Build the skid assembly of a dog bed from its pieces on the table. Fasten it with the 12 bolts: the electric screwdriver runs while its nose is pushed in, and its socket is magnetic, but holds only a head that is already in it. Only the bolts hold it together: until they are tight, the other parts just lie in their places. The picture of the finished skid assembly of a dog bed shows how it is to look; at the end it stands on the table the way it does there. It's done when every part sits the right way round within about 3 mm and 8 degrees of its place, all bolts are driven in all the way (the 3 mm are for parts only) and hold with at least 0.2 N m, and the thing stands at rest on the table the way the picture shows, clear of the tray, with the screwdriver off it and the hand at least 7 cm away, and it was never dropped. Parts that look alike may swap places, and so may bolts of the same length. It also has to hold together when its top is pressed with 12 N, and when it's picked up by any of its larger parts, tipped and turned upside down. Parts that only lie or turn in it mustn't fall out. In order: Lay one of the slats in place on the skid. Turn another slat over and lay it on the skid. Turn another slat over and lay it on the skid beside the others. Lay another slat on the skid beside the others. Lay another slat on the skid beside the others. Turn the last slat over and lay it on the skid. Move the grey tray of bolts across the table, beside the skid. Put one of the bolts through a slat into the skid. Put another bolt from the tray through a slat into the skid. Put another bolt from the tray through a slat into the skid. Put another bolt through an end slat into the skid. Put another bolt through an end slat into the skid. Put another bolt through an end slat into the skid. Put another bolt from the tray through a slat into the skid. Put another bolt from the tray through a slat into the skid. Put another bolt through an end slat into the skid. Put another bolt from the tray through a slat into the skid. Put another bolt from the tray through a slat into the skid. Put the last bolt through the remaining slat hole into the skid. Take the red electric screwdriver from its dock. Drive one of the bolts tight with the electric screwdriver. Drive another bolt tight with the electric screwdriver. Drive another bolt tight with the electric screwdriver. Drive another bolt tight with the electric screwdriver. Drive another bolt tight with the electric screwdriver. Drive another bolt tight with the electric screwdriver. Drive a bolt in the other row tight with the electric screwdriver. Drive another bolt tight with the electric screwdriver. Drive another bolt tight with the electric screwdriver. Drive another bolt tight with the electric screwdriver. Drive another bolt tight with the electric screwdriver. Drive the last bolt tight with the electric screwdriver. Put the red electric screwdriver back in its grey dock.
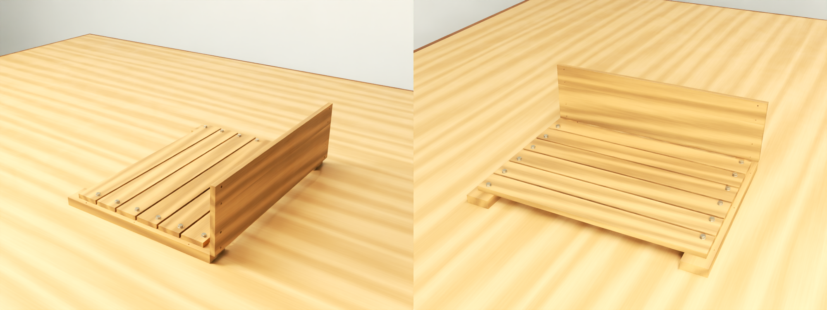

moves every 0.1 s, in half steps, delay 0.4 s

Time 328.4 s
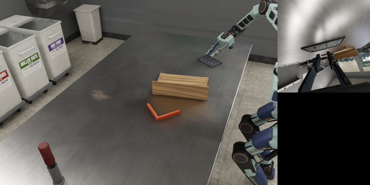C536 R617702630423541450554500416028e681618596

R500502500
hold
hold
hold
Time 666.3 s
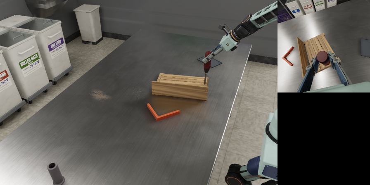C536 R587663549443577529546500589036e650562459

R500512500
hold
hold
hold
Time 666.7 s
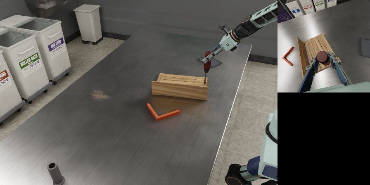C536 R587663549443576530546500589036e650562459

hold
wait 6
R502508501
R507502504496500505500
R518496510492500512500
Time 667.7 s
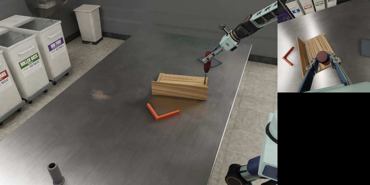C536 R587663549443576529546500589036e650562459

R530500516489500520500
R539506522485500525500
R543510523485500527500
R543512523485502527500
R543516523485502527500
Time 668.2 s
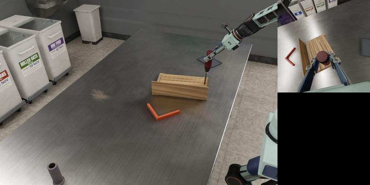C536 R591662551436573526545508589036e655566462

R539516523485502525500
R530508518489502520500
R520500511494502511500
R509494505499500504500
